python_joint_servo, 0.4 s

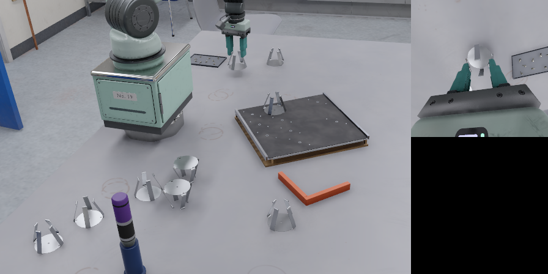R joints -60 52 17 102 -27 30 13, 145 433 88, 0 0 -100, -99 15 0, 43. Camera 714 -1230 812, -34 78 -52, 93 36 -7
arm.servo_j([-1.051, 0.908, 0.292, 1.787, -0.475, 0.520, 0.232])
arm.gripper.move(0.043)

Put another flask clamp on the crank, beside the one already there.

arm.servo_j([-0.895, 0.827, 0.329, 1.988, -0.615, 0.428, -0.028])
arm.gripper.move(0.033)
